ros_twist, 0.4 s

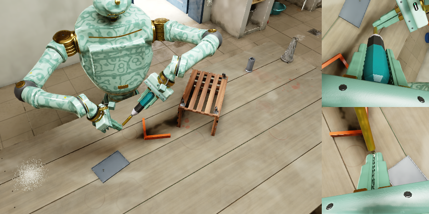R 538 -82 170, 0 59 -81, 100 0 0, 2. L 540 35 289, -1 -67 -75, -71 -52 48, 29. Base. Camera 1276 -119 1038, -66 21 -72, 29 96 1

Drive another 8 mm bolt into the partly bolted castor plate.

right_twist: {linear: {x: 0.000, y: 0.000, z: 0.000}, angular: {x: 0.00, y: 0.00, z: 0.00}}
right_gripper: {position: 0.000}
left_twist: {linear: {x: 0.001, y: -0.004, z: -0.010}, angular: {x: 0.00, y: 0.00, z: 0.00}}
left_gripper: {position: 0.000}
cmd_vel: {linear: {x: 0.000, y: 0.000}, angular: {z: 0.000}}
